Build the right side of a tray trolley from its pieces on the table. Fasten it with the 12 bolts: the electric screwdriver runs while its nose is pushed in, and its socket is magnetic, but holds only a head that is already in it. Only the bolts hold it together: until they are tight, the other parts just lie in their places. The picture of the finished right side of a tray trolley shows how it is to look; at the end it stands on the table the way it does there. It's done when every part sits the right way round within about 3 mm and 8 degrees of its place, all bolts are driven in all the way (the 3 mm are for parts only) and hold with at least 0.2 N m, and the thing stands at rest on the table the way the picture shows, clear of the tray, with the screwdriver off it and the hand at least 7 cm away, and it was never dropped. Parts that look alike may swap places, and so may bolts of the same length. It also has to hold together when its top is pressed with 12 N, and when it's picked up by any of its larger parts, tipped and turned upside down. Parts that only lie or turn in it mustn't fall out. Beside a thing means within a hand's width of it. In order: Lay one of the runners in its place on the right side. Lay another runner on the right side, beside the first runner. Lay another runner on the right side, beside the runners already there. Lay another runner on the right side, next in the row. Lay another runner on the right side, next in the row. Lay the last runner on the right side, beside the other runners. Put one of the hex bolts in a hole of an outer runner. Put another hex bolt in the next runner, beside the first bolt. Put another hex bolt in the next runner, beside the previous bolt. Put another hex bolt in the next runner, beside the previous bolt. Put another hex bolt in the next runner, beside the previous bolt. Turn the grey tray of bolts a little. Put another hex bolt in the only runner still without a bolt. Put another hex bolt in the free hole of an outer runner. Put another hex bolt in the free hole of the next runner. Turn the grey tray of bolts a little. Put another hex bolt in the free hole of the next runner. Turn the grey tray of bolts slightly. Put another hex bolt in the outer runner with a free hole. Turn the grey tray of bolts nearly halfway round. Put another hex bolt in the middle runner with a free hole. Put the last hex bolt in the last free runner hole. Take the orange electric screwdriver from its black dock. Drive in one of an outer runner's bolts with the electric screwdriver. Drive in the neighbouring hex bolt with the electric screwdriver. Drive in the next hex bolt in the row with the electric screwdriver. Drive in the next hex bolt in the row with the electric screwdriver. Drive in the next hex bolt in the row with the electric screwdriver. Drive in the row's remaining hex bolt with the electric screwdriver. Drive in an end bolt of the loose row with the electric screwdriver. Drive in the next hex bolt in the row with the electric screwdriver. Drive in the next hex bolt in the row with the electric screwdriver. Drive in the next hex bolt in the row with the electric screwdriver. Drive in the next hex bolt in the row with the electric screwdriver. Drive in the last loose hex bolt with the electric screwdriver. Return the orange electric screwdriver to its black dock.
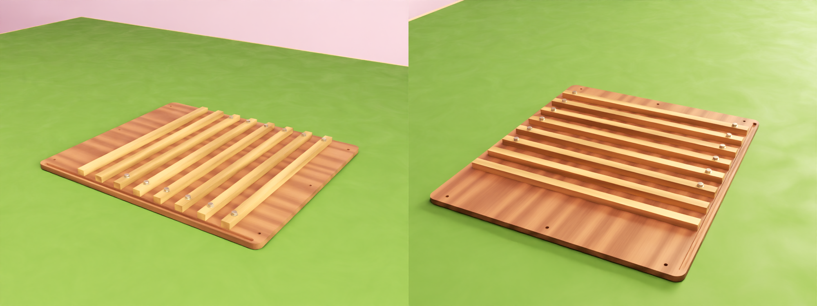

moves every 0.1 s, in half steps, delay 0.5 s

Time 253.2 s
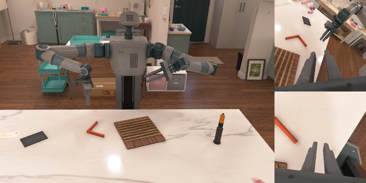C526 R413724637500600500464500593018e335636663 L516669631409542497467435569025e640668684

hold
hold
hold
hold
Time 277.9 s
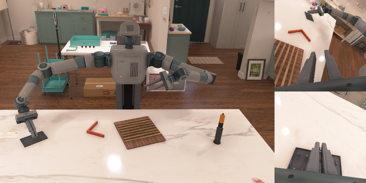C526 R343740562552555435426491433006e324677686 L516687631409542497467435569025e640686684

R615474548509476531500e511476467
R615482546509476531500 Le499508496
R615482544509474531500e521472440
R615492548511474530500 Le499510496
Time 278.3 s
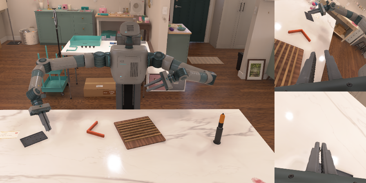C526 R364733569547567442437479425006e321671691 L516687631409542497467435569025e640686684

R620490549511474530500e535464420
R621498553513472528500
R620494551513472528500
R620498551514472526500
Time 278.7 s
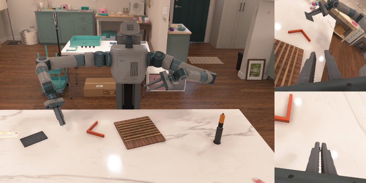C526 R385729578540578452453472416006e323667687 L516687631409542497467435569025e640685684

R622504550514472526500
R620508551514470524500
R618514549516470523500e597470388
R617518547515470521500
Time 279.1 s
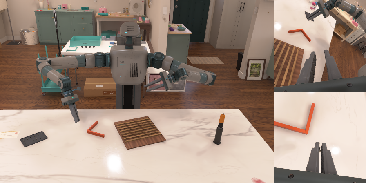C526 R406728586531587463473471408006e328662674 L516687631409542497467435569025e640687683

R617522547517470521500
R615528548517468519500
R613530546517470519500e631492409
R604534542516472515500
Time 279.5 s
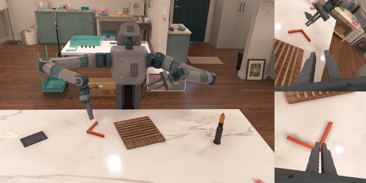C526 R429728595522594475495476403006e341657655 L516687631409542497467435569025e640687683

R590534537513476513500
R568536530510482510500
R548532522508486506500
R527528512505492503500
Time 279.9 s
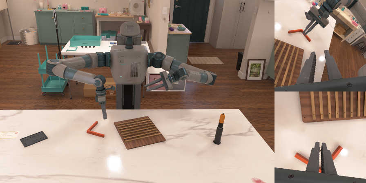C526 R450733603512599489517487402006e362653636 L516687631409542497467435569025e640686684

R512524508
R503518503
R500512502
hold
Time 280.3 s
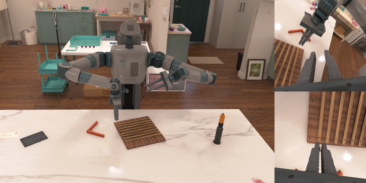C526 R467739610503600499532498405006e383654623 L516687631409542497468435569025e640686684

hold
hold
hold
hold
